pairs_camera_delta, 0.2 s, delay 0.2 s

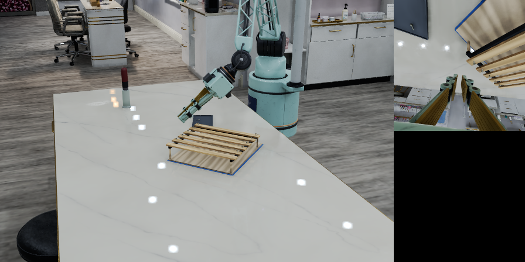R -56 -65 1977, -72 68 10, 22 36 -91, 14. Base. Camera 786, -1 -93 -38

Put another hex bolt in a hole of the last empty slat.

position x=+18 y=-8 z=+94 rotation rx=-1.7 ry=-0.4 rz=+13.6 | base forward=+0 left=+0 turn_left=+0.0
